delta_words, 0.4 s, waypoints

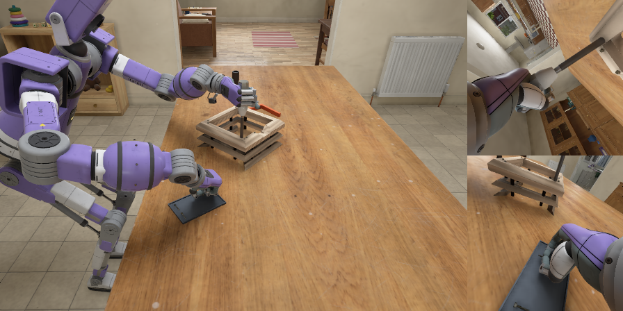R -94 626 714, -20 97 16, 76 5 64, 0, tips 18 39 106, 19 52 108, 7 44 69, -10 41 61. L 94 388 905, 100 7 4, -4 -3 100, 0, tips 35 -64 103, 20 -37 68, 6 -36 68, -9 -33 63. Base. Camera 638, 0 56 83, 100 -1 0

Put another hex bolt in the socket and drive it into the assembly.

R right 0 open 1t500501500i501498499m500500501r500500500 L down 1 away 1 ccw 1t498498499i501492489m500490490r499490489
